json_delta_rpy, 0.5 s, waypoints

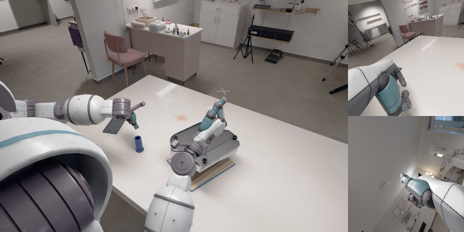R 601 -178 438, 76 56 32, 48 -82 31, 0, tips 85 117 98, 32 56 91, 7 57 87. L 583 250 123, 21 -14 -97, -42 -91 5, 3, tips 24 -41 133, 27 -75 136, 9 -54 93. Base. Camera 16 -441 884, 63 46 -63, 58 -81 -1

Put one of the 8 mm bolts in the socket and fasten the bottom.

{"right": {"position": {"x": -0.1, "y": 0.2, "z": 0.2}, "rotation": {"roll": -0.2, "pitch": 0.2, "yaw": 0.0}, "thumb": {"thumb_x": -1.9, "thumb_y": 1.5, "thumb_z": 0.3}, "index": {"index_x": 0.1, "index_y": 0.0, "index_z": -4.4}, "middle": {"middle_x": 0.1, "middle_y": 1.1, "middle_z": -4.7}}, "left": {"position": {"x": 33.0, "y": 182.9, "z": -68.9}, "rotation": {"roll": 6.8, "pitch": 6.6, "yaw": 35.1}, "thumb": {"thumb_x": 0.1, "thumb_y": 0.5, "thumb_z": 0.0}, "index": {"index_x": 0.0, "index_y": 0.0, "index_z": -0.1}, "middle": {"middle_x": 0.0, "middle_y": 0.0, "middle_z": 0.1}}, "base": {"forward": 0.1, "left": -0.1, "turn_left": 0.0}}
